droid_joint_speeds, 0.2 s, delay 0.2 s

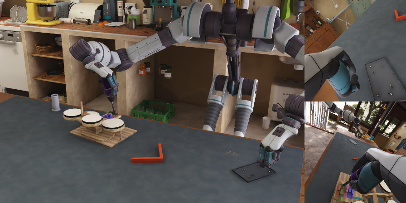R joints 56 56 -7 93 103 -95 -53, 642 -428 950, -8 18 -98, 28 95 15, 24, tips 23 37 153, 33 80 154, 10 83 153. L joints 72 59 -47 96 66 -56 3, 781 362 830, 0 0 -100, -91 42 0, 0, tips 24 -44 134, 27 -72 136, 9 -54 93. Torso joints 420. Base. Camera 2017 472 1547, -84 -41 -37, -44 90 0

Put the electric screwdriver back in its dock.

[0.00, -0.05, 0.06, 0.00, -0.04, -0.06, 0.02, 0.92, 0.000, 0.000, 0.000, 0.000, 0.000, 0.000, 0.000, 0.000, 0.000, 0.01, 0.00, 0.00, 0.01, 0.00, -0.01, 0.00, 1.00, 0.000, 0.000, 0.000, 0.000, 0.000, 0.000, 0.000, 0.000, 0.000, -0.005, 0.000, 0.000, 0.00]
